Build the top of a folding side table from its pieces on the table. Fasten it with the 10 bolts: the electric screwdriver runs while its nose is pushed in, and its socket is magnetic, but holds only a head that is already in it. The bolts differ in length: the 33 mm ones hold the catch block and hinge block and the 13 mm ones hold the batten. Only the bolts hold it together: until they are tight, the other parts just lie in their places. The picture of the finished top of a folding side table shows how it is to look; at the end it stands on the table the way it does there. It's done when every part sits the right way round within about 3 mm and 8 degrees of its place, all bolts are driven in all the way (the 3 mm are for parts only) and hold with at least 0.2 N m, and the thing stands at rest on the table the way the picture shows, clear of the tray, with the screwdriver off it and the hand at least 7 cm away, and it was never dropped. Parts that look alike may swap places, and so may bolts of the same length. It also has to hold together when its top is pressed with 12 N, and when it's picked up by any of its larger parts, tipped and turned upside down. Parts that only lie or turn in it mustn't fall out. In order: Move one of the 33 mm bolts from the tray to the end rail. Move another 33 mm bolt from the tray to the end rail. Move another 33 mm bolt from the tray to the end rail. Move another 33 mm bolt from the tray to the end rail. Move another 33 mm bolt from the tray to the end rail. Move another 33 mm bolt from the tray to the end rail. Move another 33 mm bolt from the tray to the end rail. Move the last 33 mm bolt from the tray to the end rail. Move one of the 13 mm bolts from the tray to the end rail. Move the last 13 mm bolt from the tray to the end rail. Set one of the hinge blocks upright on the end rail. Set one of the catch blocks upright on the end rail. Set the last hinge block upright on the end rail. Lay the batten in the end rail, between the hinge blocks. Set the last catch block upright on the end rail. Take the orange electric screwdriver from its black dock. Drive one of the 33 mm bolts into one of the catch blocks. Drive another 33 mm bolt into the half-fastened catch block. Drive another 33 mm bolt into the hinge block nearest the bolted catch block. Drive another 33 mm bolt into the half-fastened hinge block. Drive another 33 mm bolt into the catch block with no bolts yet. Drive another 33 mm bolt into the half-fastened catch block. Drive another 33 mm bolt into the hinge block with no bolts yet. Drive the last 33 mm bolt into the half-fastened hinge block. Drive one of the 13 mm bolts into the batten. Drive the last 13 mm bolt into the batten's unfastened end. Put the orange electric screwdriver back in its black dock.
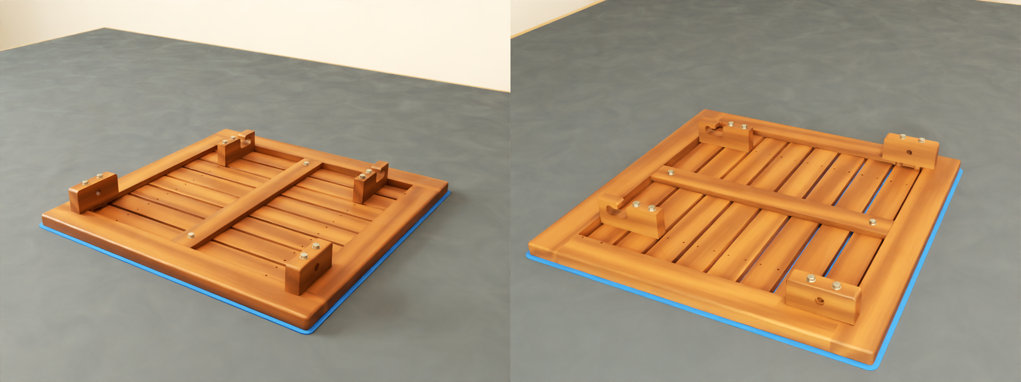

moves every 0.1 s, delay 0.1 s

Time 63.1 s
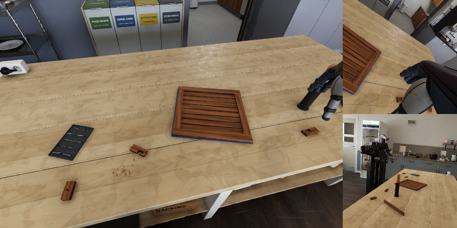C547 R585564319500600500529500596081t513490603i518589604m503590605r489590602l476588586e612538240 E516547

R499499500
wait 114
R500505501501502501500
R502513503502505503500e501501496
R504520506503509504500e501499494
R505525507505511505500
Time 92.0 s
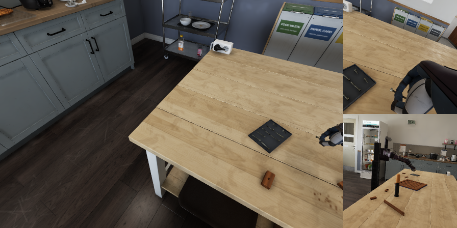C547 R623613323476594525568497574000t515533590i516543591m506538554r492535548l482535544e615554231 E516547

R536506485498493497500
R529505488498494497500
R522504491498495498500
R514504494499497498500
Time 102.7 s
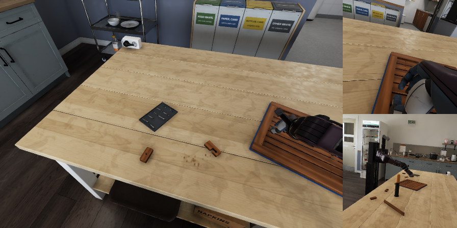C547 R591617341475590536578497562005t514527590i515552592m506537563r492534555l482533550e609560250 E516547

R498499500
hold
hold
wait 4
B500501500
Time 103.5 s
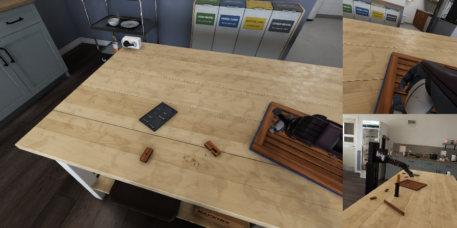C547 R591618342475590536578497562005t514527590i515552592m506537563r492534555l482533550e609561251 E516547

B499507503
B498517508
R497499500500500500500 B497529514
B496540519
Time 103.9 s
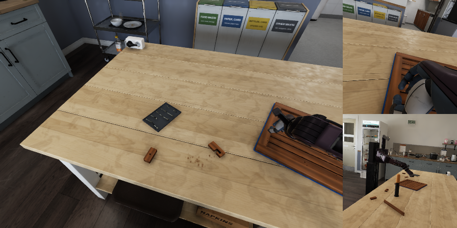C547 R590618342474590536578497562005t514527590i515552592m506537563r492534555l482533550e609561251 E516547

B494549524
B493556527
B492562529
B492565531
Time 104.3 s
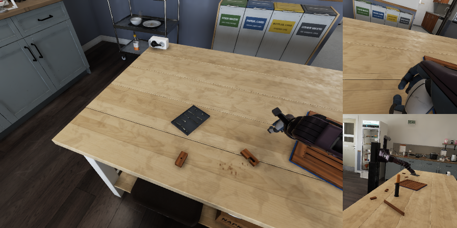C547 R590618342474590536578498562005t514527590i515552592m506537563r492534555l482533550e612561249 E516547

B492565532
B492564531
B492561529
B493555526
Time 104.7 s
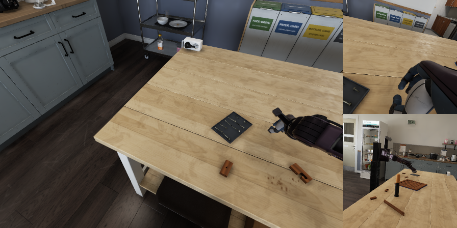C547 R591618341475590536578497562005t514527590i515552592m506537563r492534555l482533550e613561249 E516547

B494548523
B496538518
B497528513
B498517508
